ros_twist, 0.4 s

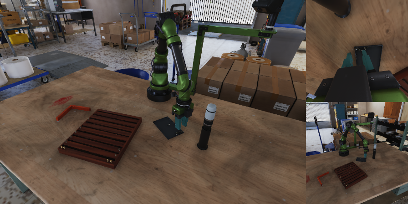R 259 266 44, 0 2 -100, 91 -41 0, 32. Camera 871 459 586, -72 -42 -54, -51 86 1

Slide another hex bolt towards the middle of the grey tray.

twist: {linear: {x: 0.013, y: 0.046, z: 0.003}, angular: {x: 0.05, y: -0.03, z: 0.11}}
gripper: {position: 0.032}
